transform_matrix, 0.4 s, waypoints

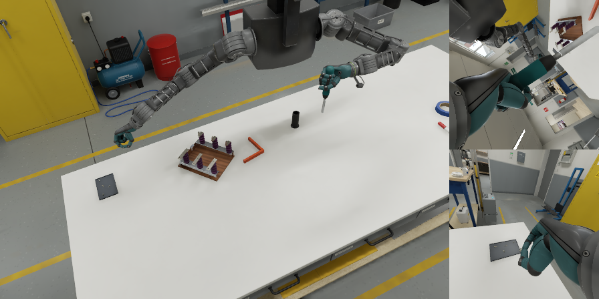R 174 -876 205, 31 -25 -92, -50 -86 7, 0, tips 18 39 106, 19 52 108, 7 44 67, -10 42 59. L 449 -7 509, 63 -78 -2, 78 63 2, 0, tips 36 -63 103, 20 -36 71, 5 -34 70, -9 -32 63. Base. Camera 1445 -635 1340, -69 14 -71, 28 96 -8
right matrix: 0.808 -0.504 0.307 0.174 -0.441 -0.861 -0.253 -0.876 0.392 0.069 -0.917 0.205; gripper: 0.000; thumb: 0.018 0.039 0.106; index: 0.019 0.052 0.108; middle: 0.007 0.044 0.067; ring: -0.010 0.042 0.059
left matrix: 0.000 0.776 0.631 0.449 0.030 0.630 -0.776 -0.007 -1.000 0.019 -0.023 0.509; gripper: 0.000; thumb: 0.036 -0.063 0.103; index: 0.020 -0.036 0.071; middle: 0.005 -0.034 0.070; ring: -0.009 -0.032 0.063
base: 0.000 0.000 0.000

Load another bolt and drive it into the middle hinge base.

right matrix: 0.807 -0.505 0.306 0.156 -0.448 -0.861 -0.241 -0.829 0.385 0.058 -0.921 0.185; thumb: 0.019 0.040 0.104; index: 0.019 0.050 0.106; middle: 0.007 0.044 0.066
left matrix: -0.007 0.771 0.637 0.449 0.032 0.636 -0.771 -0.006 -0.999 0.015 -0.030 0.509; thumb: 0.034 -0.065 0.102; index: 0.021 -0.045 0.057; middle: 0.005 -0.045 0.057; ring: -0.010 -0.042 0.054
